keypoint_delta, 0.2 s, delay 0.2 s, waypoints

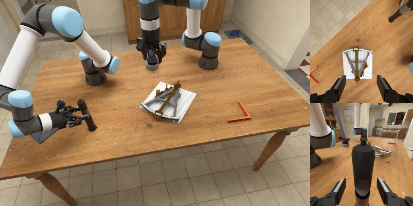R -394 723 637, 71 35 61, 65 0 -76, 68. L -28 493 760, 1 100 1, -87 0 50, 68. Camera 1625, -2 72 69, 100 3 0

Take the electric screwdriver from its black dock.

R502499500510501488489501513 L501502501500500498500499498
